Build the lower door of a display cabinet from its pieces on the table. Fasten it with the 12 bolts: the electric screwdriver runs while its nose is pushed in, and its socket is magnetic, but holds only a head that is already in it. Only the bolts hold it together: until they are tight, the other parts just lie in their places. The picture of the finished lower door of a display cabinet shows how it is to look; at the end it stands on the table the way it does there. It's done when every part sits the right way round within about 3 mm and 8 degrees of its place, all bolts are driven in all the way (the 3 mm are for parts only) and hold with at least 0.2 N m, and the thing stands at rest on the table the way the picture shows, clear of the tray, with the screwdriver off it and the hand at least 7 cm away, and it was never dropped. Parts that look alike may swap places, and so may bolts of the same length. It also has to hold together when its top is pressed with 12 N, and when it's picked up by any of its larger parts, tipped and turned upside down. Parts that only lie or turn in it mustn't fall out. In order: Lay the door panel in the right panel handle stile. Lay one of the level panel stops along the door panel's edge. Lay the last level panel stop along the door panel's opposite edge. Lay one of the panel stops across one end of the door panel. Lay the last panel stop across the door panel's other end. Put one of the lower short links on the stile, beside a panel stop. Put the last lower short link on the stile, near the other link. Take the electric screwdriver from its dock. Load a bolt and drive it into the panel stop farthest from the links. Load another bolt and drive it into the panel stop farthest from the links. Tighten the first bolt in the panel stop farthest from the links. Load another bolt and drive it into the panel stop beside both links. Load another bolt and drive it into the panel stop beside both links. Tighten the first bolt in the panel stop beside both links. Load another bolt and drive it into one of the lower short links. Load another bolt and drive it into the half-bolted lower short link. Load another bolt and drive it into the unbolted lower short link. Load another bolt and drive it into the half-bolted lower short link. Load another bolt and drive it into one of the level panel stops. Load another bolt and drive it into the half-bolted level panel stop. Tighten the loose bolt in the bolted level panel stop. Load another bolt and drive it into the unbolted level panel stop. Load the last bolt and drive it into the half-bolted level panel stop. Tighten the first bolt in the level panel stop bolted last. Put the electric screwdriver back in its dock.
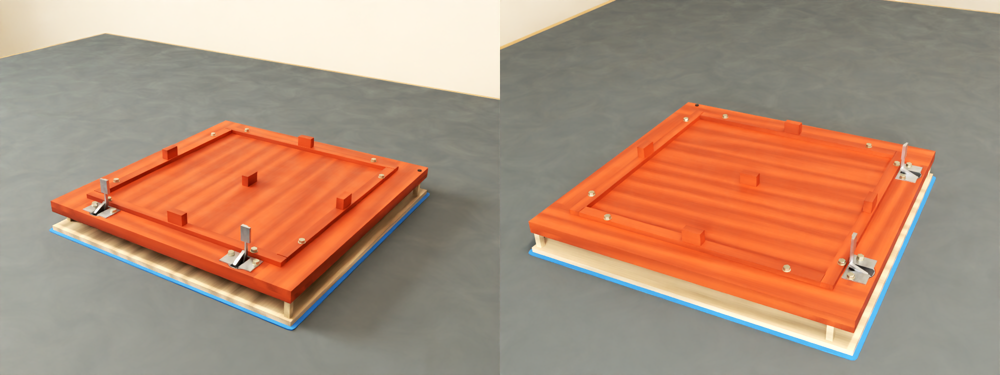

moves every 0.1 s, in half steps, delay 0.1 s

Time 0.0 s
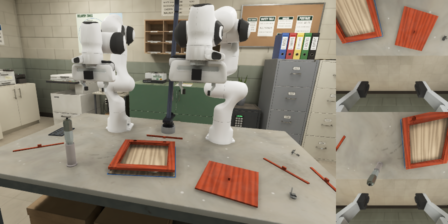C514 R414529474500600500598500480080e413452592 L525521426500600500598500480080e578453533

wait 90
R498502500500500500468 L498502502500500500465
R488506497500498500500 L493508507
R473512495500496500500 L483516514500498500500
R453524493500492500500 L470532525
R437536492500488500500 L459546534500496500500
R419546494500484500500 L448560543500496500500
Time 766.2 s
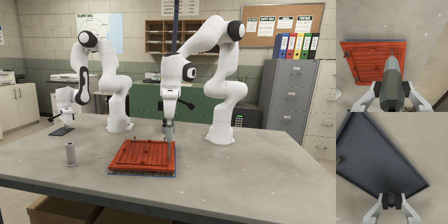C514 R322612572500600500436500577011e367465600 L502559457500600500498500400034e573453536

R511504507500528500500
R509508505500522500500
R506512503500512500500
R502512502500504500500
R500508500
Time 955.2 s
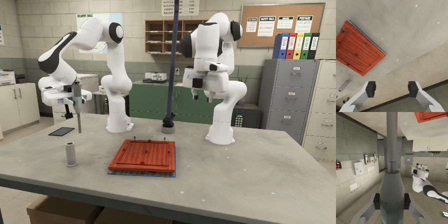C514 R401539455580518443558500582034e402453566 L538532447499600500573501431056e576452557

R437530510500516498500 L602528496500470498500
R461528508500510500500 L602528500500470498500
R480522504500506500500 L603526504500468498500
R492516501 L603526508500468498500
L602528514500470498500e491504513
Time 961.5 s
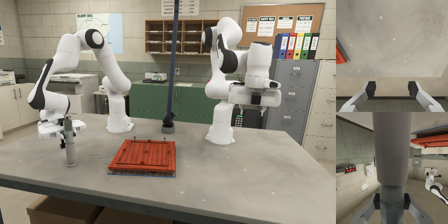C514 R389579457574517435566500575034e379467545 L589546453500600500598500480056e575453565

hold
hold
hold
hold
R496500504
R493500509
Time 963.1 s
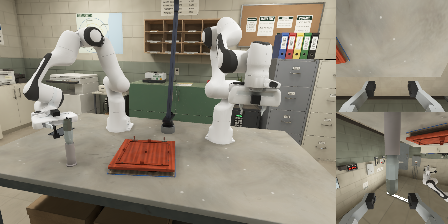C514 R373572471574517435566500575056e379463554 L589546453500600500598500480056e575453565

hold
hold
hold
hold
hold
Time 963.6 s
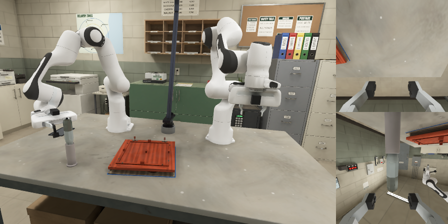C514 R372571472574517435566500575056e379463555 L589546453500600500598500480056e575453564

hold
hold
hold
hold
hold
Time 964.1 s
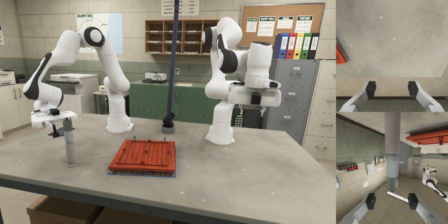C514 R372571472574517435566500575056e379463555 L589546453500600500598500480056e575453565

done
